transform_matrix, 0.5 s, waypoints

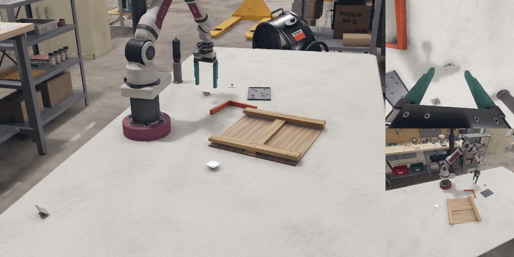R 103 396 815, 0 0 -100, -97 25 0, 76. Camera 624 -1317 1419, -30 86 -41, 95 31 -4
matrix: -0.249 -0.968 -0.003 0.103 -0.968 0.249 -0.001 0.396 0.002 0.003 -1.000 0.815; gripper: 0.076

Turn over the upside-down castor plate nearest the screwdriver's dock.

matrix: -0.087 -0.996 -0.003 0.102 -0.996 0.087 -0.001 0.391 0.001 0.003 -1.000 0.807; gripper: 0.047
